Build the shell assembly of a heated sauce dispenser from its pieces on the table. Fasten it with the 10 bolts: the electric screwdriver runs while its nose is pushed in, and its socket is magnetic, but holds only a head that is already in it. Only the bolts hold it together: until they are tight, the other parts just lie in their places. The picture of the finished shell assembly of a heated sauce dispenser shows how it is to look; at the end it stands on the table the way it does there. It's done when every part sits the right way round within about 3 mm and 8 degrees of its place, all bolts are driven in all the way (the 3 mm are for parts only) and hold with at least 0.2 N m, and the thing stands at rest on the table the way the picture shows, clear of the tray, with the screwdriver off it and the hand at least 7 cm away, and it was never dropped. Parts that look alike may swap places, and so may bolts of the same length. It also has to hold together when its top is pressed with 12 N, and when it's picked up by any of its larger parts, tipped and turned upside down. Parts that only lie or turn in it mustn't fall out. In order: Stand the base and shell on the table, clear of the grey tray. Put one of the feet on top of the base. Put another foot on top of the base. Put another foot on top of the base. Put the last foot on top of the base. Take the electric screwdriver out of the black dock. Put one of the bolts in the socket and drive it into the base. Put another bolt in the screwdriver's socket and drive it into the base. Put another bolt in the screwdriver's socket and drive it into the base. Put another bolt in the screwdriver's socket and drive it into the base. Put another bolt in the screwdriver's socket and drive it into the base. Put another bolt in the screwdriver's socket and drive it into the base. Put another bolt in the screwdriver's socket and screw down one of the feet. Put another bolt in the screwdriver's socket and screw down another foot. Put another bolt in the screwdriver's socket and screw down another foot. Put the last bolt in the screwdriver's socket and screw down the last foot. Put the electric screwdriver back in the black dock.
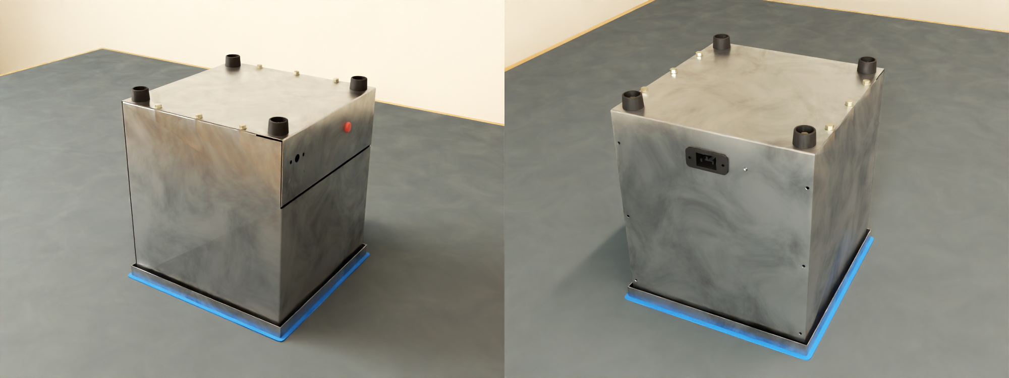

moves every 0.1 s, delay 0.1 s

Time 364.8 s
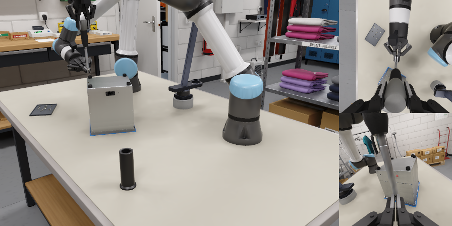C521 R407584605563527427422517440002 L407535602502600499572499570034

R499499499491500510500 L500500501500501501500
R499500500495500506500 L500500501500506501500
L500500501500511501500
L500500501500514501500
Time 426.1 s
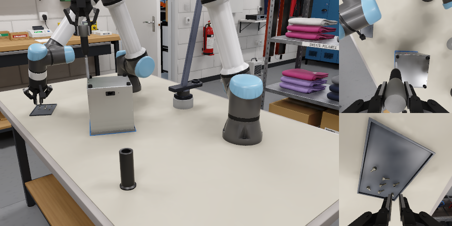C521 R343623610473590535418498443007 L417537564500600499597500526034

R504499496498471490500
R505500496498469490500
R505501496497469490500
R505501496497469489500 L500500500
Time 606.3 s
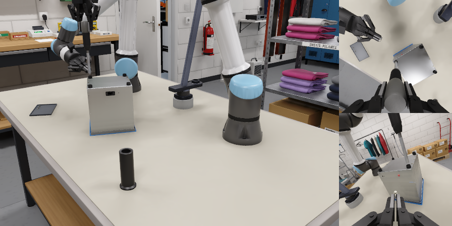C521 R408583606566526430426534442003 L417532572499600498595501469034

L499491500
L500496500
hold
hold
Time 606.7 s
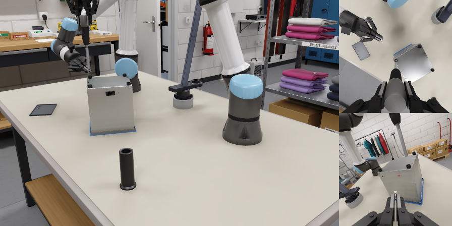C521 R408583606566526430426534442003 L417528572499600498595501469034

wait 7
L499499502
L498498507500498500500
L496498515500494500500
L493499526500490500500
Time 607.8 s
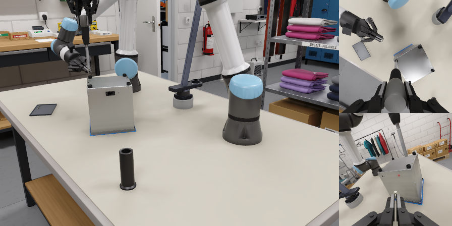C521 R408583606566526430426534442003 L416528573499600498595501470034

L489499535500487499500
L487498543500485499500
L486498545500484500500
L487500541500486500500
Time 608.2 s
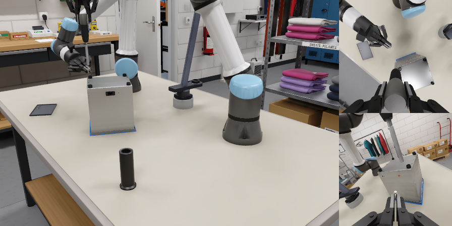C521 R408583606566526430426534442003 L412527587500600498599500489034

L490504531501489500500
L495508516501494500500
L499509504
hold
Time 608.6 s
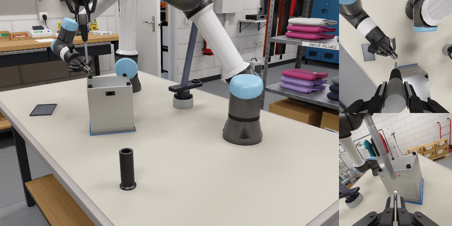C521 R408583606566526430426534442003 L408529601500600498600500505034

hold
L500499500
hold
hold
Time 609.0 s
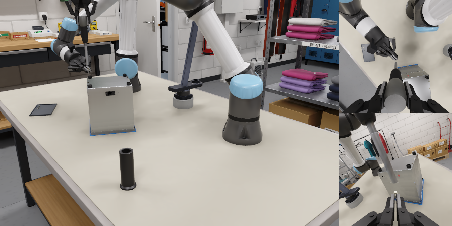C521 R408583606566526430426534442003 L408530601500600498600500505034

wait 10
L500500501
L500501505
L500503507
L501504506
L501505504
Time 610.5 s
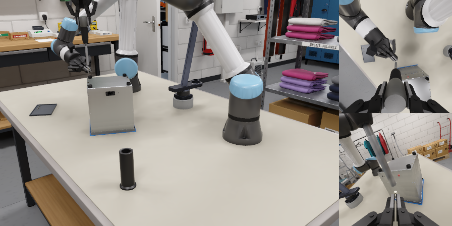C521 R408583606566526430426534442003 L408531602500600498600500505034

L501504503
L500504501
L500502500
L500502499
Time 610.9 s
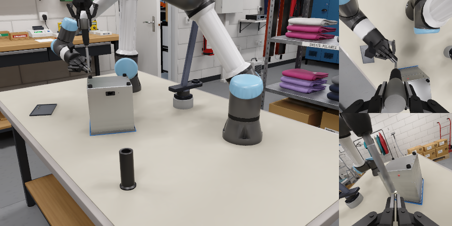C521 R408583606566526430426534442003 L408534604500600498600500505034

L500501500
L500501500
L499500500
R500499500 L499500499
